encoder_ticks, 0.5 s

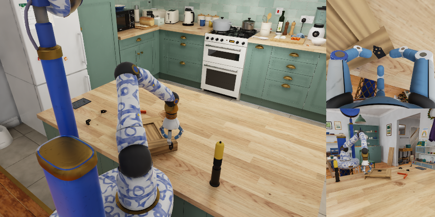R joints -51 50 -44 102 46 48 78, 504 157 73, 0 0 -100, -6 -100 0, 44, tips 0 -30 133, 26 15 133, -26 15 133. Torso joints 530. Base. Camera -381 -432 868, 71 51 -49, 58 -81 0
1468,2619,1553,3209,2576,2590,2934,44,0,-30,133,26,15,133,-26,15,133,530,0,0,2048

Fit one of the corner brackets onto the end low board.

1502,2572,1594,3251,2526,2551,2732,44,0,-30,133,26,15,132,-26,14,133,530,0,0,2048
